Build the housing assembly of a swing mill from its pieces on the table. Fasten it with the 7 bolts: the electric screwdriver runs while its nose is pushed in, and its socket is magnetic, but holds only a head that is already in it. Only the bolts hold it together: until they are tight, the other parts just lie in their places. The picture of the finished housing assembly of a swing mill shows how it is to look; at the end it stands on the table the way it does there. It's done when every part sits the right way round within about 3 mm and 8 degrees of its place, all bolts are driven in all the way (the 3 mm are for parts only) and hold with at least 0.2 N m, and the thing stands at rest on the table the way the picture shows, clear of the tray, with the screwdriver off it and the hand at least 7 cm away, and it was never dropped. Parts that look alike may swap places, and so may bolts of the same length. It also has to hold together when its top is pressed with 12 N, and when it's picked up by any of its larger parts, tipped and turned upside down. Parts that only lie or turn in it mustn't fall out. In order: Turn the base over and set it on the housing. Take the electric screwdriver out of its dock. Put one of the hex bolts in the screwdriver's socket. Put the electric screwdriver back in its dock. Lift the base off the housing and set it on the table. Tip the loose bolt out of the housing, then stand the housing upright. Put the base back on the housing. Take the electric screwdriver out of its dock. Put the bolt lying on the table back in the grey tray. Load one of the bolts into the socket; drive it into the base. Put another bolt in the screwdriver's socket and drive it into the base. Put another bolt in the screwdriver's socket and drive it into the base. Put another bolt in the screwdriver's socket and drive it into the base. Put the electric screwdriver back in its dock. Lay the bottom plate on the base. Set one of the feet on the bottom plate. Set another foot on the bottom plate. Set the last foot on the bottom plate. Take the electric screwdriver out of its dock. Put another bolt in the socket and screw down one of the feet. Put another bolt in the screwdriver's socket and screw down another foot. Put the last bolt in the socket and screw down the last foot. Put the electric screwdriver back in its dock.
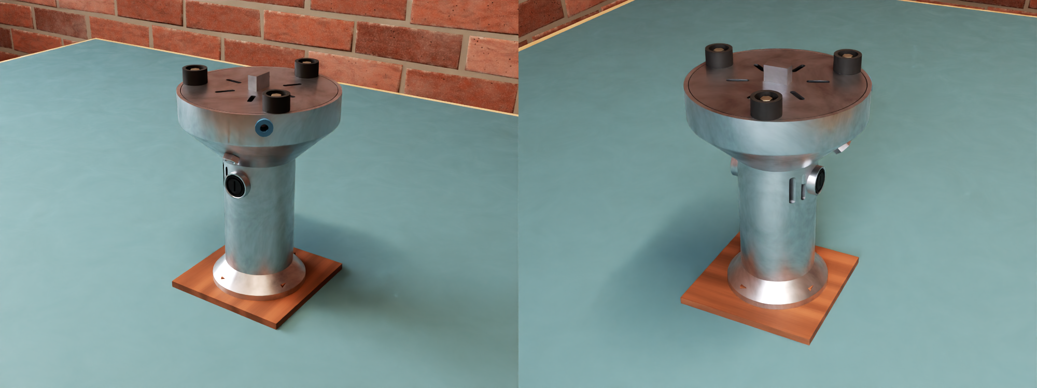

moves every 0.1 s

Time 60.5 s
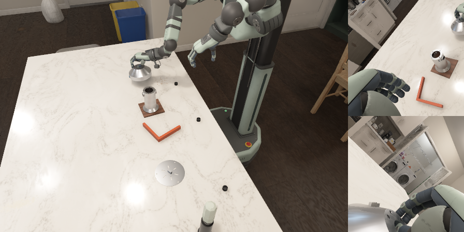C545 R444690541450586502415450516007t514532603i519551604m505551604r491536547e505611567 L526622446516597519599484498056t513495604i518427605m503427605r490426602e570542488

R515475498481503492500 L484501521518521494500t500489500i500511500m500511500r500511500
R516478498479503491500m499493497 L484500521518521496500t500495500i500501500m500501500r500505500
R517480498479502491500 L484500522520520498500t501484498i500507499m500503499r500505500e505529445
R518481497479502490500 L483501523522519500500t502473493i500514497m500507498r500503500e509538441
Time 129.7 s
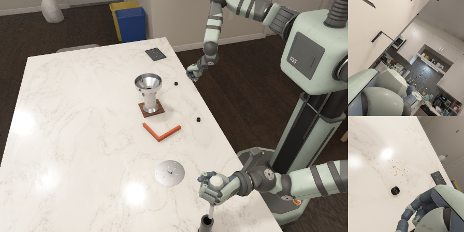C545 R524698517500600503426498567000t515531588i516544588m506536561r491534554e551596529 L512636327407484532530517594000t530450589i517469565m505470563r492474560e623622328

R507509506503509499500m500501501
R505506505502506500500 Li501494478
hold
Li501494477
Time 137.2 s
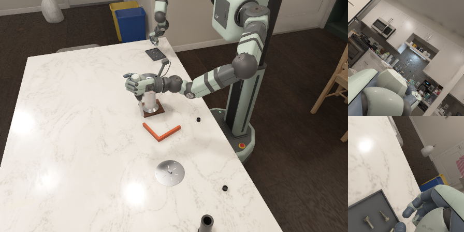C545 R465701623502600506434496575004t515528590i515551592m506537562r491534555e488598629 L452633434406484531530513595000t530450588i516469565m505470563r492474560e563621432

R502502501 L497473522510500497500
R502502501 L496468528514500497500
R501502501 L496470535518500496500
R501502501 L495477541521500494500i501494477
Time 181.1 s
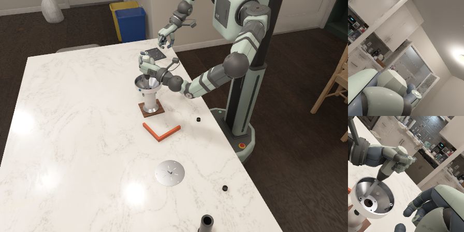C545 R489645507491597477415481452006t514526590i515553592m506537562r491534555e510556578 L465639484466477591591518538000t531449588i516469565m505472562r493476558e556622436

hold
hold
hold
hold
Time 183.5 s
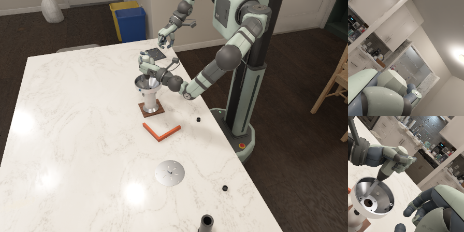C545 R489645507491597477415481452006t514526590i515553592m506537562r491534555e510556578 L465639484466477591591518538000t532449588i517469565m505473562r493476558e549616439

hold
Lt496489494i500494477
Li500494478r498488481
hold
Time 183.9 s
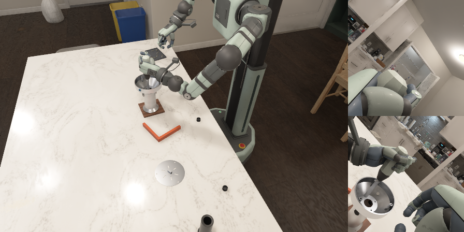C545 R489645507491597477415481452006t514526590i515553592m506537562r491534555e510556578 L465639484466477591591518538000t531449588i517469565m505473562r492476558e549616439

Le495505504
Li500494477
Li500494478r499488481
Li500494477
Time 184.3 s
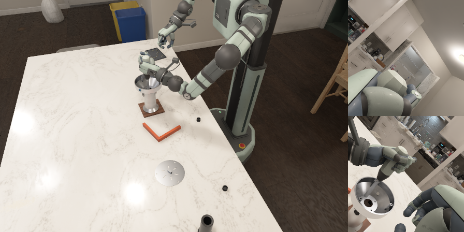C545 R489645507491597477415481452006t514526590i515553592m506537562r491534555e509556578 L465639484466477591591518538000t531449588i517469565m504473562r492476558e548616439

Li500494478
L501504500i500494477
Li500494478
Li500494477r500488482
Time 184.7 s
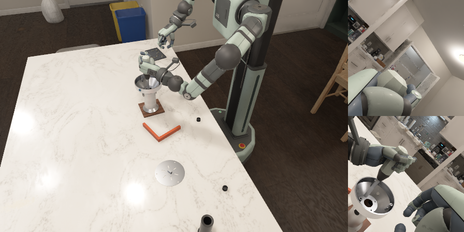C545 R489645507491597477415481452006t514526590i515553592m506537562r491534555e509556578 L465639484466477591591517538000t531449588i517469565m504473562r492476558e548615439

L501505501i500494478
hold
Lt497489494
Li500494477
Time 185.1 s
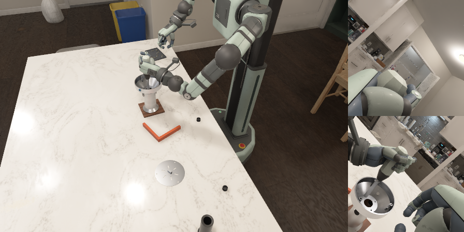C545 R489645507491597477415481452006t514526590i515553592m506537562r491534555e509556578 L465639484466477591591518538000t531449588i517469565m504473562r493476558e548615439

Li500494478
Lt498489493i500494477
Li500494478
hold
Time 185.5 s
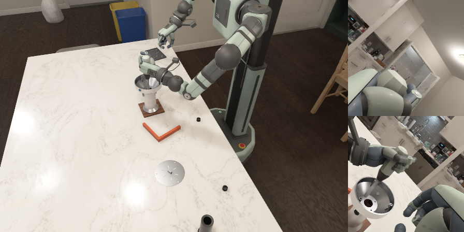C545 R489645507491597477415481452006t514526590i515553592m506537562r491534555e509556578 L465639484466477591591518538000t532449588i517469565m505473562r493476558e548615439

hold
hold
hold
hold
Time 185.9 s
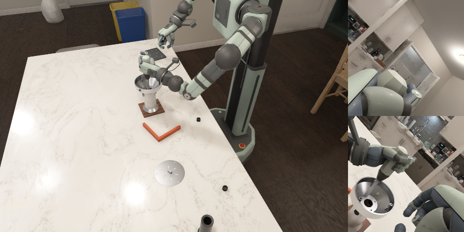C545 R489645507491597477415481452006t514526590i515553592m506537562r491534555e509556578 L465639484466477591591518538000t532449587i517469565m505473562r493476558e548615439

hold
hold
hold
hold
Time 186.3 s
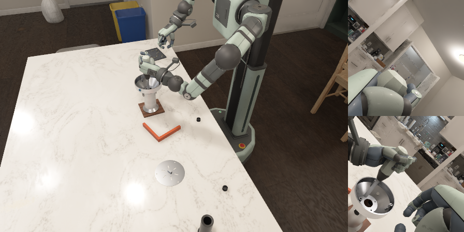C545 R489645507491597477415481452006t514526590i515553592m506537562r491534555e509556578 L465639484466477591591518538000t532449587i517469565m505473562r493476558e548615439

Lm500491483
hold
hold
hold
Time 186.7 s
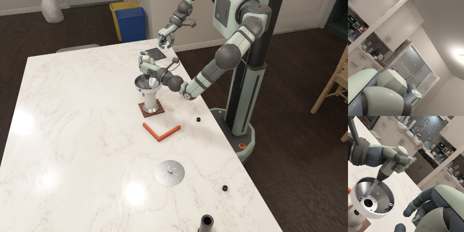C545 R489645507491597477415481452006t514526590i515553592m506537562r491534555e509556578 L465639484466477591591518538000t532449587i517469565m504473562r493476558e548615439

Lt497489494
hold
hold
hold
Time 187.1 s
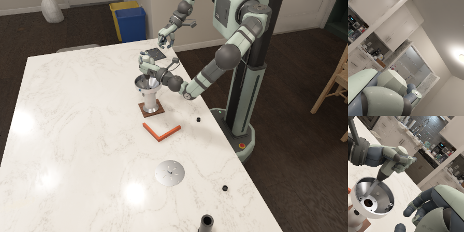C545 R489645507491597477415481452006t514526590i515553592m506537562r491534555e509556578 L465639484466477591591518538000t532449588i517469565m504473562r493476558e548615439

Lr499488482
hold
Li501494478
hold
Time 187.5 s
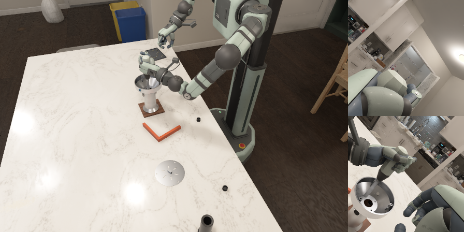C545 R489645507491597477415481452006t514526590i515553592m506537562r491534555e509556578 L465639484466477591591518538000t532449588i517469565m504473562r493476558e548615439

hold
Li500494477
Li500494478
Li500494477
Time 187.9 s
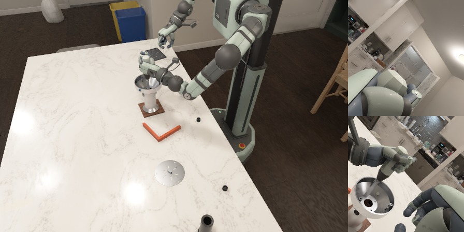C545 R489645507491597477415481452006t514526590i515553592m506537562r491534555e509556578 L465639484466477591591518538000t532449588i517469565m504473562r493476558e548615439

Lt496489494i500494478m501491482
hold
hold
hold
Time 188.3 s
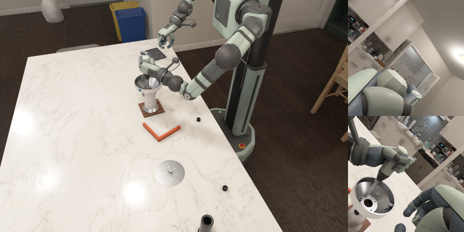C545 R489645507491597477415481452006t514526590i515553592m506537562r491534555e509556578 L465639484466477591591518538000t531449588i517469565m505473562r493476558e548615439

hold
hold
hold
hold
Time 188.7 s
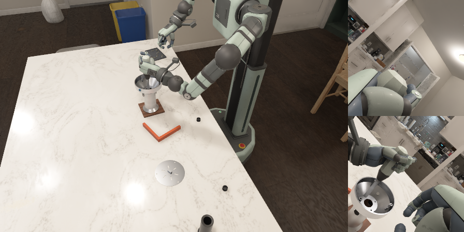C545 R489645507491597477415481452006t514526590i515553592m506537562r491534555e509556578 L465639484466477591591518538000t531449588i517469565m505473562r493476558e548615439

hold
hold
Lm500491482
Lt497489493
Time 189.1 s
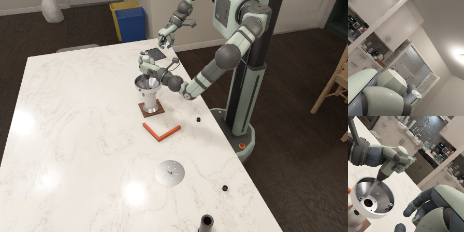C545 R489645507491597477415481452006t514526590i515553592m506537562r491534555e509556578 L465639484466477591591518538000t531449588i517469565m505473562r493476558e548615439

hold
hold
hold
hold
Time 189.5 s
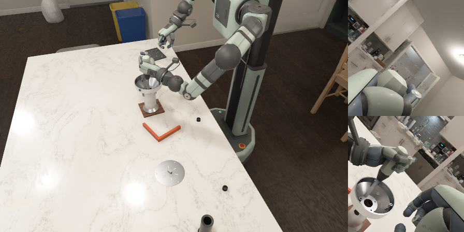C545 R489645507491597477415481452006t514526590i515553592m506537562r491534555e509556578 L465639484466477591591518538000t531449587i517469565m505473562r493476558e548615439

Lr498488482
hold
hold
hold
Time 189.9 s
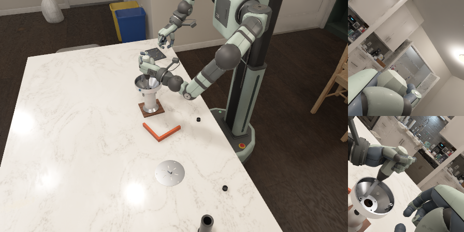C545 R489645507491597477415481452006t514526590i515553592m506537562r491534555e509556578 L465639484466477591591518538000t531449587i517469565m505473562r492476558e548615439

Lr499488482
hold
hold
hold
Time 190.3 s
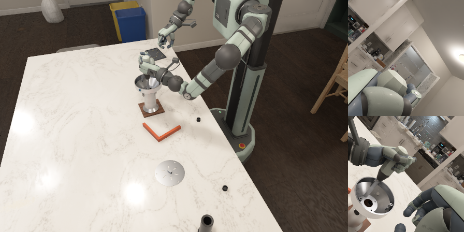C545 R489645507491597477415481452006t514526590i515553592m506537562r491534555e509556578 L465639484466477591591518538000t531449587i517469565m505473562r492476558e548615439

Lt498490494
Lr500488482
hold
hold
